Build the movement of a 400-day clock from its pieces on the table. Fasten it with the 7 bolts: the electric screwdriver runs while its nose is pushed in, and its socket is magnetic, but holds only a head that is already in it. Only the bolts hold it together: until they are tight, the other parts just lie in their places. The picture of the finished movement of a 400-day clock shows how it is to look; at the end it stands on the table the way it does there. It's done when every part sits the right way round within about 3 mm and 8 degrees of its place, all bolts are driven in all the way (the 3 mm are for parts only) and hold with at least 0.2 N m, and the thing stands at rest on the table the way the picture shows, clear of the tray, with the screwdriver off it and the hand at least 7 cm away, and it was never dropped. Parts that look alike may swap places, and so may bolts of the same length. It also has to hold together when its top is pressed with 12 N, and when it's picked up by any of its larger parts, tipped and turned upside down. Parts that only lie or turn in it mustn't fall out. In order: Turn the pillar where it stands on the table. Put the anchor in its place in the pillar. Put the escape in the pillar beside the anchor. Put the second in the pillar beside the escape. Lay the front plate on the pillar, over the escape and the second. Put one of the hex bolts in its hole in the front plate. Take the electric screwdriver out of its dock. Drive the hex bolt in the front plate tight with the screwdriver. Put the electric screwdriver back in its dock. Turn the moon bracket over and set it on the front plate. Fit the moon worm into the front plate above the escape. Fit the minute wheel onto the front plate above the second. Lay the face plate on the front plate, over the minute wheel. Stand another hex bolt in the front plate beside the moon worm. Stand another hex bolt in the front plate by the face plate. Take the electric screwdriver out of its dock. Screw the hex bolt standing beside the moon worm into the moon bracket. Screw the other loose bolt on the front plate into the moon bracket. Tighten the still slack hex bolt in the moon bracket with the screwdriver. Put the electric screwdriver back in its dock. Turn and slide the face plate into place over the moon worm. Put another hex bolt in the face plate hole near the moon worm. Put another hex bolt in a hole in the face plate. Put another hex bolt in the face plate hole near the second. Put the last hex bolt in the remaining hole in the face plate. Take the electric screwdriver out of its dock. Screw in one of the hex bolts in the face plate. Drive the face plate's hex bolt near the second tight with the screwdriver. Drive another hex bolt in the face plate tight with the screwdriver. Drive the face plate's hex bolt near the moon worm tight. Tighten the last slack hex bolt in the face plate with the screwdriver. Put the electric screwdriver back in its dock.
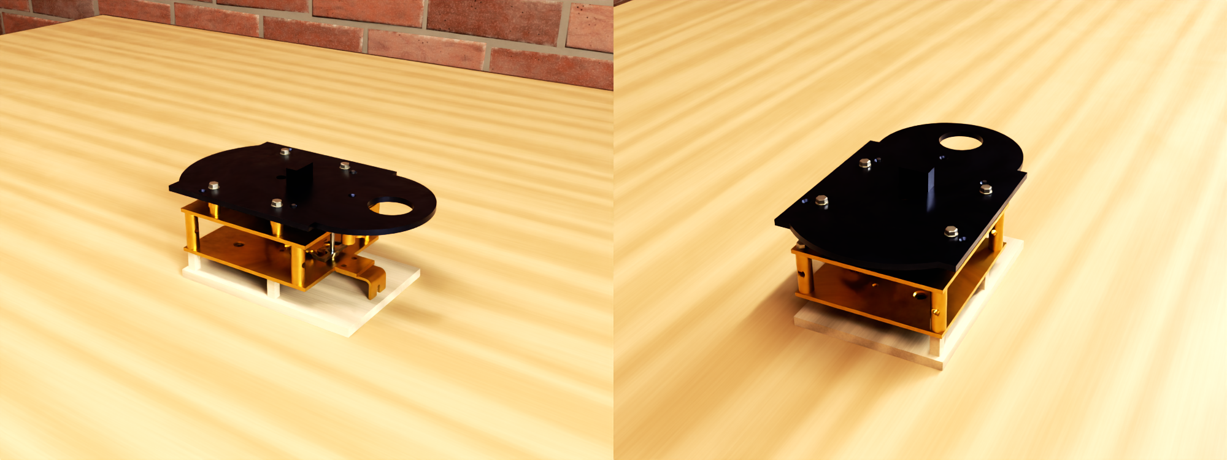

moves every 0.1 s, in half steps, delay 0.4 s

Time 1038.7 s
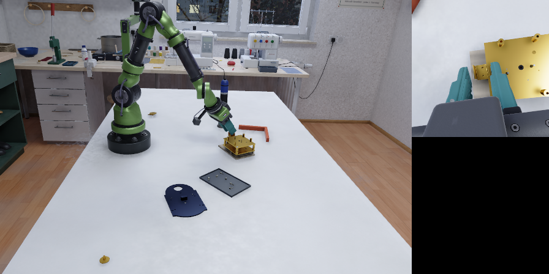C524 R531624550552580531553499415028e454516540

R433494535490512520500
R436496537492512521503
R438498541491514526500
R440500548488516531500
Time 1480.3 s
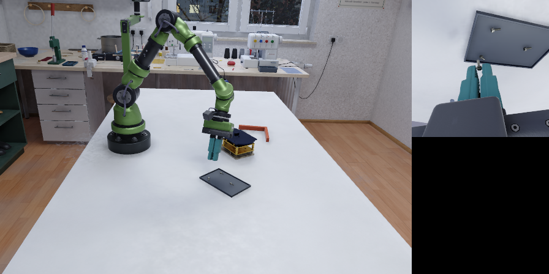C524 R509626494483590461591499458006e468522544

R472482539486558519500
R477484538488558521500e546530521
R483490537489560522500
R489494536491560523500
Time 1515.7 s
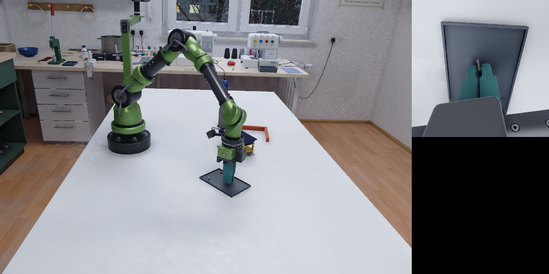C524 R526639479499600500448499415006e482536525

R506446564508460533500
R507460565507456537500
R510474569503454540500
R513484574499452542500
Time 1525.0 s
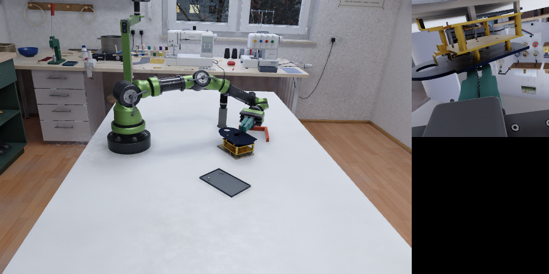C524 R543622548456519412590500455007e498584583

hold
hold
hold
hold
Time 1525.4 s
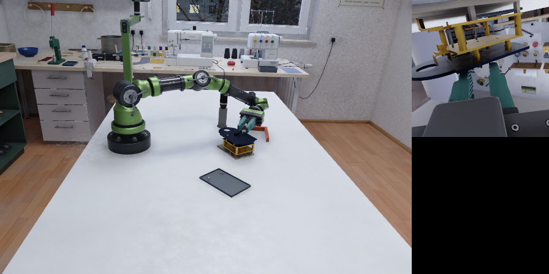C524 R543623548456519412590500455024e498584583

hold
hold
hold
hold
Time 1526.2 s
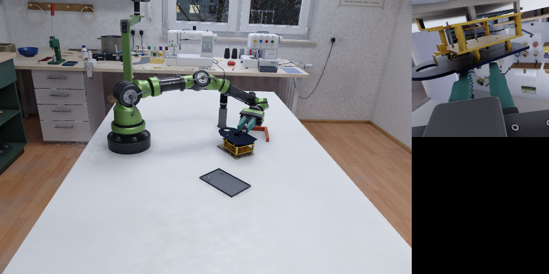C524 R543622548456519412590500455024e498584583

hold
hold
hold
hold
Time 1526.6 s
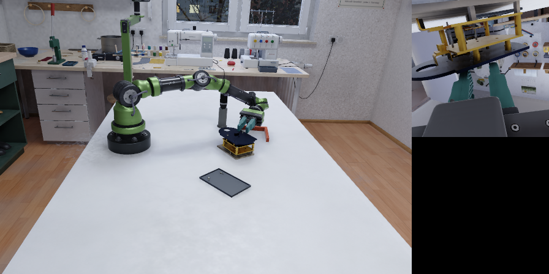C524 R543623548456519412590500455024e498584583

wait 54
R500496500
R500492500
R502484501
R502476504
R503466507504504498500
R498460506509510494500e495490506
R487458493521524485500
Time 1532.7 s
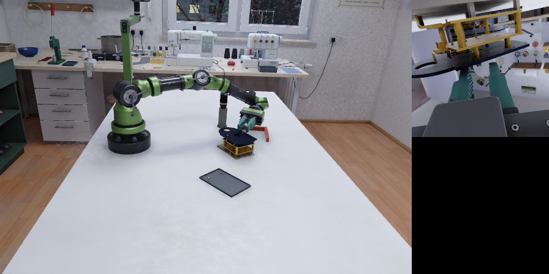C524 R543621548456519412590500455024e497583583

R477462481529536477500e500444483
R471464472532542473500
R468466472531542471503
R470466470530544465500
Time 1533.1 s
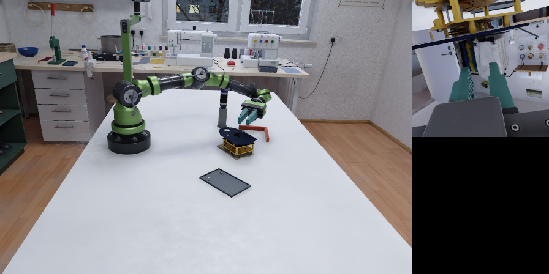C524 R542613548450528418585499448024e497578583

R473466468528544461500
R475464470525544462500
R477464471521544461503e462424470
R479464468518542459495
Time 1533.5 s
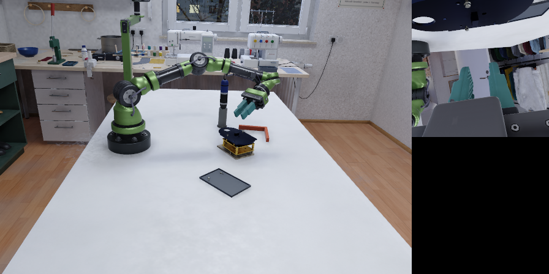C524 R536605542438558447564497423024e495560576

R481462469516542457500
R482460467512544457500
R483458463508546454505e438440490
R484458464506544455500
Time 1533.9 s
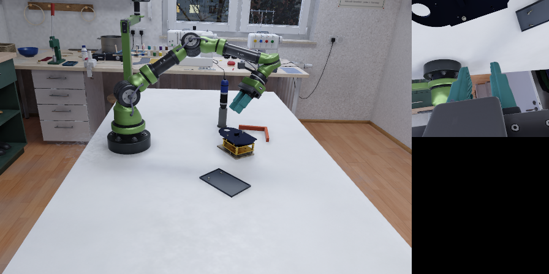C524 R530597535448582477535497406027e486542568

R486460465501540458500
R486464468499534464500
R490470470498530469500
R494480478496522478500
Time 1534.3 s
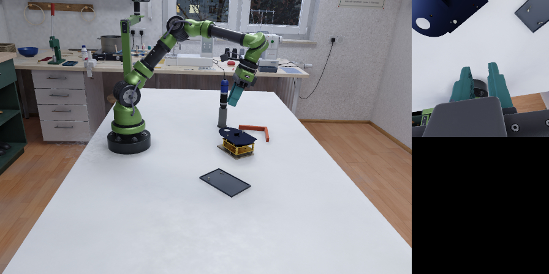C524 R526588527475597498501498400022e473529565

R495488486498514486500
hold
hold
hold
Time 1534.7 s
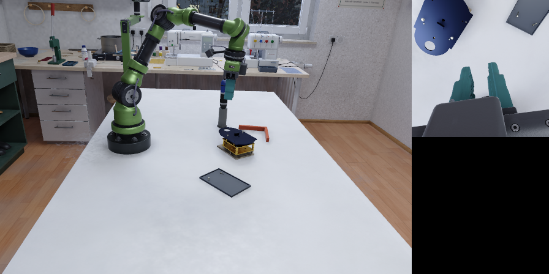C524 R524582521498600499478499402022e461521564

hold
hold
hold
hold
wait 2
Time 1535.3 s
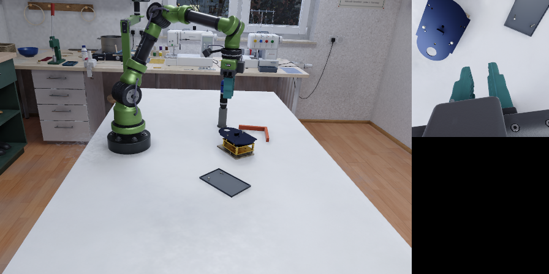C524 R524582520500600499475499403022e460521564

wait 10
R498504496500504500500
R495512489500510503500
R491528481502520504500
R488546472502530504500e535520510
R485564459503542507500
R479578450506552509500
R477584446507556510500
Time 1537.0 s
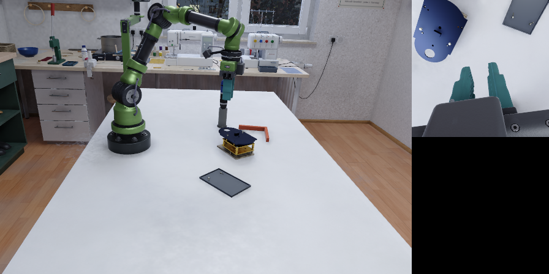C524 R523585518499600500468499405022e462522564

R479586448507556510500
R480586449507556507500e570552474
R479586448508556506500
R479588448509556504500
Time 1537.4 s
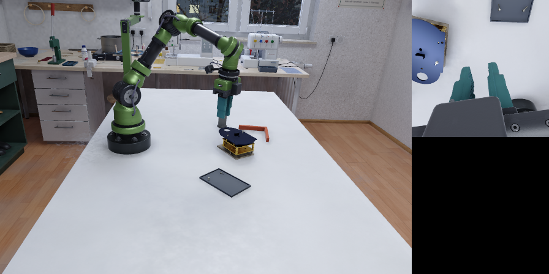C524 R518601508493600505436500423022e474529563

R477588446509556504500
R478580452509552504500e550560448
R482568460509544501500
R488550469506532502500
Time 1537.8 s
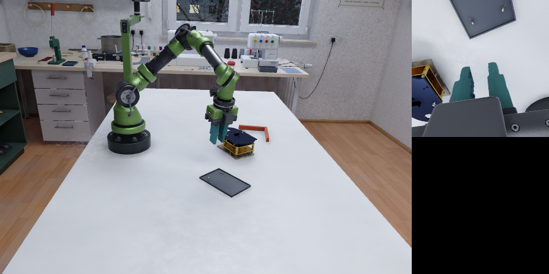C524 R514620497492598516410499457022e489540555

R494532481504520501500
R498516489501512498500
hold
R500502500
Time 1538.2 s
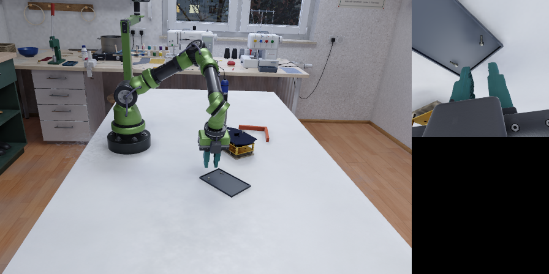C524 R510635488496597524401499489022e497552544

hold
hold
hold
hold
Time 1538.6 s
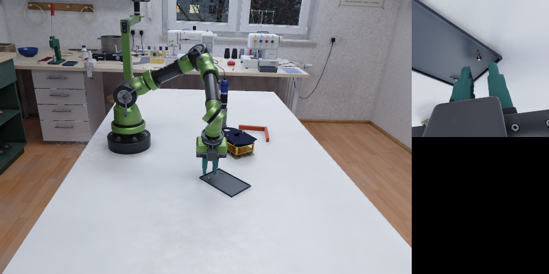C524 R510637487498597525400499494022e498553543

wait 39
R500502500500500500489
R500510500500504500500
R500522500500510500500
R497524500
R497522500
R500512500
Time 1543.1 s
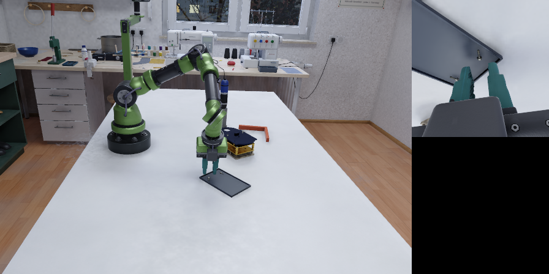C524 R510637487498597525400500494022e499554543

hold
hold
hold
hold
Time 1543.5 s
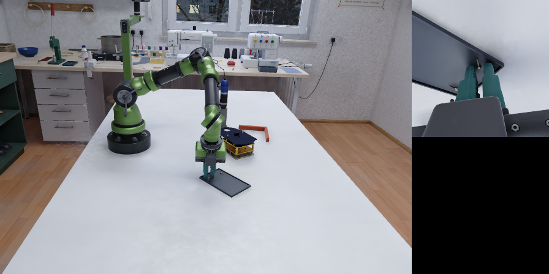C524 R510642487499597525400499498011e500556542

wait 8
R500502500500500500489
hold
hold
hold
hold
hold
hold
hold
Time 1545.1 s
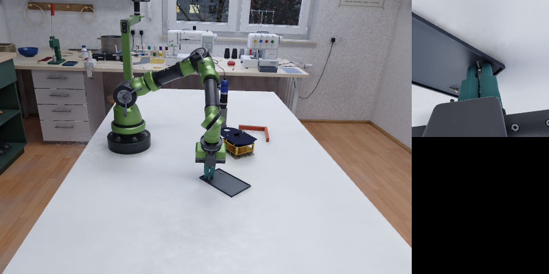C524 R510642487499597525400500498006e500556542

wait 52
R500498500
R499494502
R500482503502502501500
R502468504e494486505
R507450515510508500500
R513428534526516499500
R518420543535522496500
R524430549539526494500
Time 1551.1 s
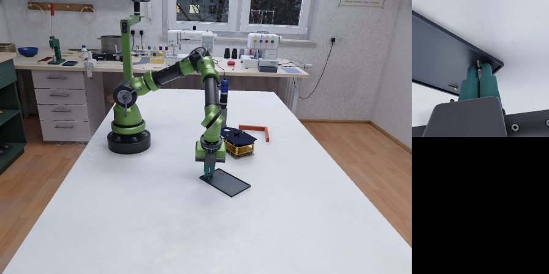C524 R510639487499597526400499499006e499554543

R527448552546528491500
R531462557548530488500e486486472
R532474558548532485500
R532484558547534482500
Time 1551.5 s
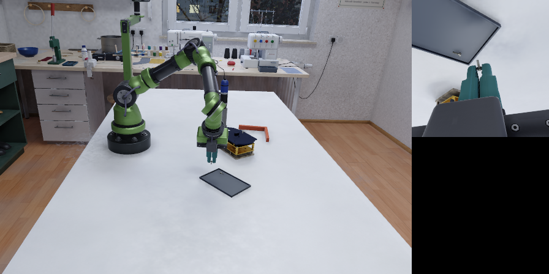C524 R513625494505590543401500512006e492544539

R533488556547534480500
R534488555546532477500
R536490553544532473500
R534492555544534470500
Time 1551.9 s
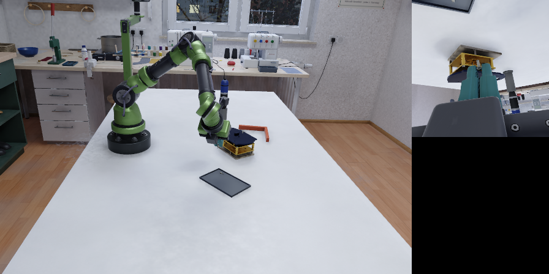C524 R519618505523572565405501532006e490542535

R534498552542534469500
R532502545537532470500
R526508536529526474500
R516518526520520480500
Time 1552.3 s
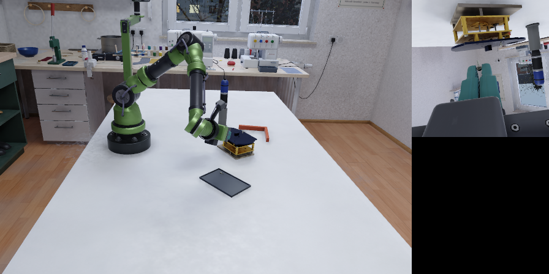C524 R527615519554536576418502558006e490542531

R508522516512512487500e506524465
R505522506506504495500
R502518501
R499512502
